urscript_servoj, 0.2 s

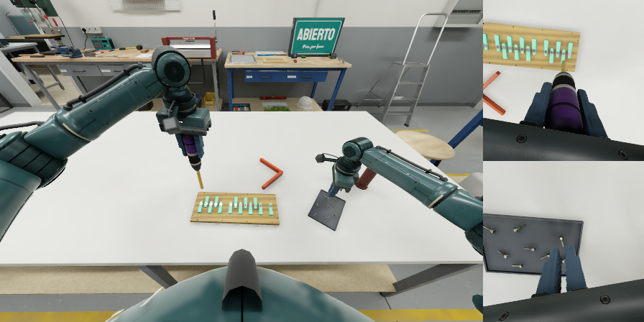R joints 53 49 -59 80 67 -87 135, 506 -343 41, 0 0 -100, 94 -34 0, 8. L joints 81 31 -64 97 84 -112 54, 469 133 267, 2 0 -100, 16 99 1, 32. Torso joints 379. Base. Head 0 42. Camera 113 0 554, 74 0 -67, 0 -100 0
servoj([0.9187, 0.8592, -1.0257, 1.3993, 1.1654, -1.5225, 2.3527]) # right
rq_move(237) # right
servoj([1.4216, 0.5435, -1.1128, 1.6989, 1.4729, -1.9570, 0.9365]) # left
rq_move(180) # left
set_torso([0.379])
set_base([0.000, 0.000, 0.0000])
set_head([0.0026, 0.7326])

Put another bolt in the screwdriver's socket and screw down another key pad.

servoj([0.8995, 0.8493, -1.0289, 1.3805, 1.1532, -1.4967, 2.3542]) # right
rq_move(234) # right
servoj([1.4230, 0.5432, -1.1117, 1.6990, 1.4743, -1.9585, 0.9375]) # left
rq_move(255) # left
